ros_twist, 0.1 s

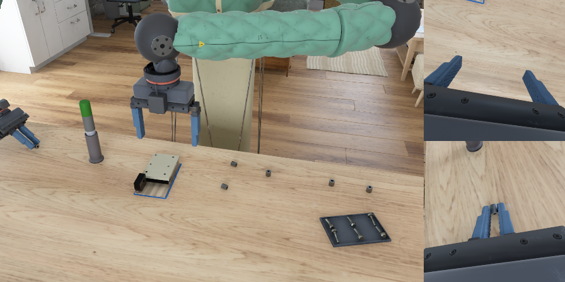R 565 -487 32, 7 75 -66, 100 -9 0, 15. L 793 80 293, 0 0 -100, 0 100 0, 110. Base. Camera 1413 334 721, -81 -20 -55, -24 97 0

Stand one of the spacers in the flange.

right_twist: {linear: {x: 0.136, y: 0.116, z: 0.080}, angular: {x: -0.45, y: 0.04, z: -0.07}}
right_gripper: {position: 0.009}
left_twist: {linear: {x: -0.003, y: 0.000, z: 0.002}, angular: {x: 0.00, y: 0.00, z: 0.00}}
left_gripper: {position: 0.110}
cmd_vel: {linear: {x: 0.000, y: 0.000}, angular: {z: 0.00}}
